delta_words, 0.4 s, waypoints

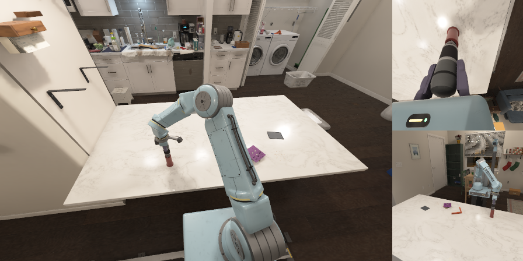R -177 615 473, 1 100 0, 15 -1 -99, 38. Base. Camera 1569, 0 70 71, 100 0 0

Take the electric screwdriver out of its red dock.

R right 1 up 76 near 1 tipaway 0 close 10
